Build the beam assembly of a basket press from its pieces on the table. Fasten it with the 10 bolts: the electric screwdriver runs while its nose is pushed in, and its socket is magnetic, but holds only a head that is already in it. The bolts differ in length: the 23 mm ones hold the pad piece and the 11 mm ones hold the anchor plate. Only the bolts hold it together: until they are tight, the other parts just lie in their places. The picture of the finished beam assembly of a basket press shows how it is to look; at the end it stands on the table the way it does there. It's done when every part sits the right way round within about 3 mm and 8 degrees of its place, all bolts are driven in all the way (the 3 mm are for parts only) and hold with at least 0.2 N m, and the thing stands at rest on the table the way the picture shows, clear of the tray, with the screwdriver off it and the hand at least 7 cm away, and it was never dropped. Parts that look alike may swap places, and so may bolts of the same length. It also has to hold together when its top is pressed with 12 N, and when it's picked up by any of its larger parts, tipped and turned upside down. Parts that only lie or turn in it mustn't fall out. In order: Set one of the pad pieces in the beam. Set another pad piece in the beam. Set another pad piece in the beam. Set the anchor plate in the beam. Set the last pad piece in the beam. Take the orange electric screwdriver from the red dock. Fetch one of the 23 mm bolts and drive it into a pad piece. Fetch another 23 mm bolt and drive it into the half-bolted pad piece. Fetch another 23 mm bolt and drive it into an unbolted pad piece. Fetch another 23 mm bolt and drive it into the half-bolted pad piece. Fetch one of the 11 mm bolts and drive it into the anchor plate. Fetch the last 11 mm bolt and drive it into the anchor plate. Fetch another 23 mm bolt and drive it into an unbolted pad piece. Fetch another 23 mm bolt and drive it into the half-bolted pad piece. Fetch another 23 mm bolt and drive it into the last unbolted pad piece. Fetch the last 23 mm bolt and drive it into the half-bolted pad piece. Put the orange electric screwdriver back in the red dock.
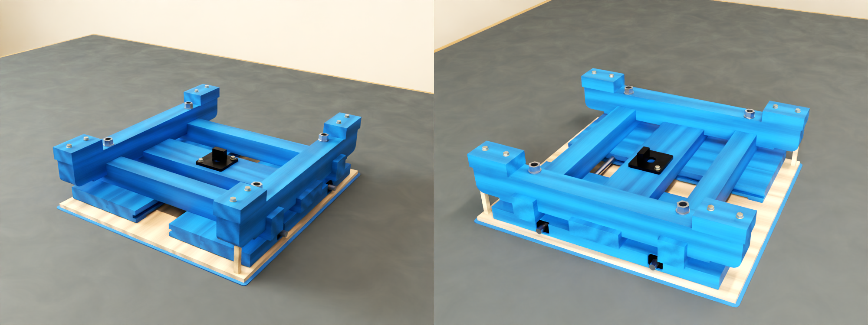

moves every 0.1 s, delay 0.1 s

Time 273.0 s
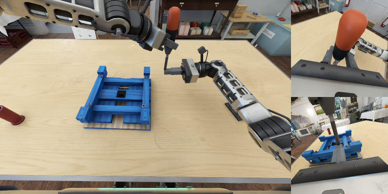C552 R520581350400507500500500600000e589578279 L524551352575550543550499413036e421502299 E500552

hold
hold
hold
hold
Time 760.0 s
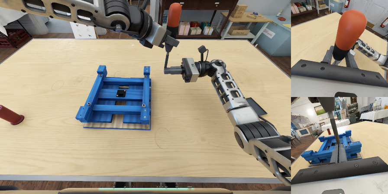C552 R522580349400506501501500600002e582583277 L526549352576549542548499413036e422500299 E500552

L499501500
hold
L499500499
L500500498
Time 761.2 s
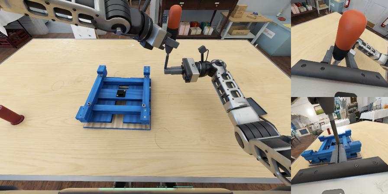C552 R522581349400507501501500600002e582583277 L526550351576549542549500413036e422501299 E500552

L500502500
L500503500
L501504501
hold
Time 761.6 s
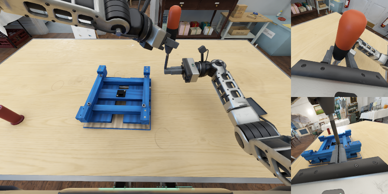C552 R522581349400507501501500600002e582583277 L526550351576549542549500413036e422502299 E500552

hold
hold
hold
L501499500
L500498500
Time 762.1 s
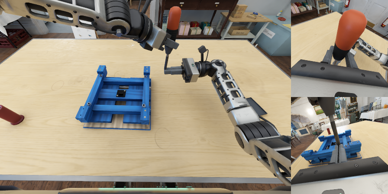C552 R522581349400507501501500600002e582583277 L526551352576549542549500413036e422502299 E500552

L500498500
hold
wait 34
R500499500500500501515
R500499500500500501510 L501499500
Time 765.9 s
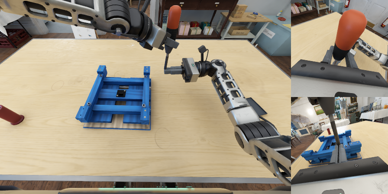C552 R522580349400507501501500600002e582583277 L526550351576549542549500413036e422501299 E500552

hold
L500497500
R501501499
R504501500
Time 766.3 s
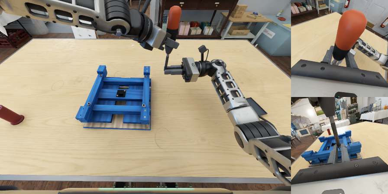C552 R522580349400506501501500600012e582583277 L526551351577549542548499413036e422502299 E500552

R509500500 L499498500
R513500500499500499500 L498496499
R518500498497500496500 L493494496500501500500
R524500496495500494500 L487493493500502500500e486497493
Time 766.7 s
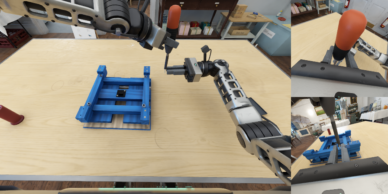C552 R525580349400506501501500600012e583582277 L526550351577549542548499413036e421501299 E500552

R528501494492501491504 L481492490500503500500
R530504492489502488500 L475492486500504500500
R531506489487503484500 L468491482500505500500
R532507488485504482500 L462493479500506500500
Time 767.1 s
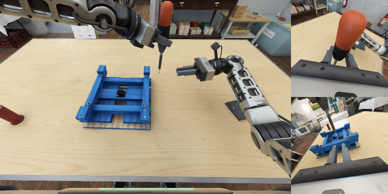C552 R537581347402520501504512599016e592579274 L518547347578549539545499411036e412501294 E500552

R534508488483505481500 L459495478500507500500
R535508488483506480500 L459497477500507500500
R535509488485508480500 L459498478500506500500
R536510487485509480500 L459500479500506500500
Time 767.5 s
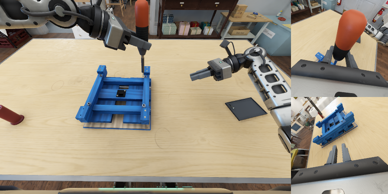C552 R552584341412548500518533592016e604571270 L500545338581549531536499407036e393512284 E500552

R537512486485510480500 L460502479500507500500
R537512487487511479500e516486490 L460503479500507500500
R537513487488512479500 L459503479499507500500
R537513488489513480500 L459502479499507500500
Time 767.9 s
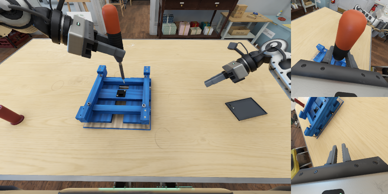C552 R569589335431573499544543579016e613564265 L482545328584549524527500404036e380522269 E500552

R537513488490513480504 L459503480500506500500
R537513487491514479500 L459504479500506500500
R537513487492515480500 L460506479500506499500
R536514488493515481500 L462508480500506499500
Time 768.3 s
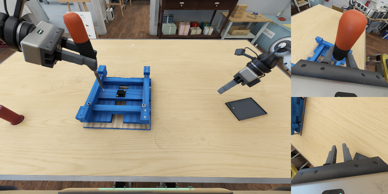C552 R585595330457590498572535560020e619558260 L464547319586549516518500402036e373526253 E500552

R533514490495513482500 L468509483499506500500
R527514491497511485500 L474510486499504500500
R520515493498509489503 L481511490499503500500
R514515495498506492500 L488511494
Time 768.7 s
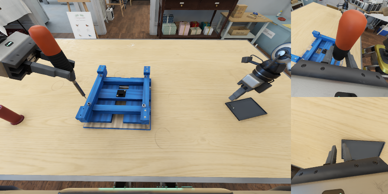C552 R600602325482598497590518541020e622554256 L449550312587548509510500401036e371528241 E500552

R508513497499504495497 L494510497
R503511499 L498508498500501500500
R501508499 L499505499
R500506500 L500504500
